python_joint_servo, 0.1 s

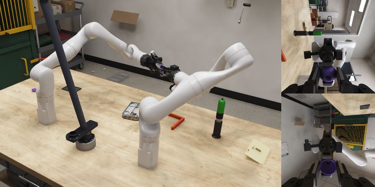R joints -48 59 -48 124 -92 50 -5, 530 -142 273, 42 91 0, -91 42 0, 34. L joints 5 68 -23 61 -67 86 34, 549 -108 273, -41 -91 0, 0 0 100, 34. Camera -912 -861 917, 77 46 -45, 52 -85 2
right.servo_j([-0.837, 1.026, -0.843, 2.164, -1.608, 0.869, -0.087])
right.gripper.move(0.034)
left.servo_j([0.081, 1.182, -0.393, 1.062, -1.173, 1.506, 0.597])
left.gripper.move(0.034)

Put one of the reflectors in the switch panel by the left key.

right.gripper.move(0.052)
left.gripper.move(0.025)
